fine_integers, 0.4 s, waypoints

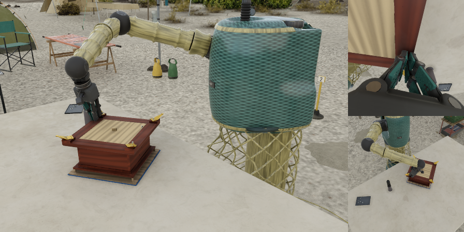R 737 8 165, -22 -24 -94, 73 -68 0, 6. Base. Camera 788 1321 661, -27 -89 -37, -96 30 -1
73716,848,16454,27225,11860,-4639,615,0,0,0

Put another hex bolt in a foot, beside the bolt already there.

73762,920,16529,27228,11863,-4641,2132,-1,2,-2
